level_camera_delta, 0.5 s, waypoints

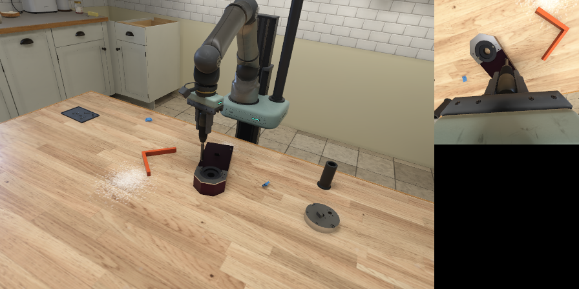R -9 436 794, 1 100 0, -79 1 61, 30. Base. Camera 617, 4 53 85, 100 -8 0

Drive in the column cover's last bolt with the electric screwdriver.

R500505499499500501470
